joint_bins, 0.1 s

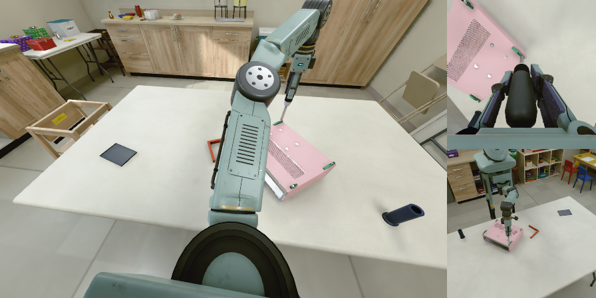R joints -4 113 98 37 67 103 -114, 862 -191 260, -1 -5 -100, 98 -18 0, 32. Torso joints 609. Base. Camera 233 11 576, 65 9 -75, 13 -99 0

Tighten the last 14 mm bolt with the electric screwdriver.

128 128 128 129 128 128 128 0 128 128 128 128
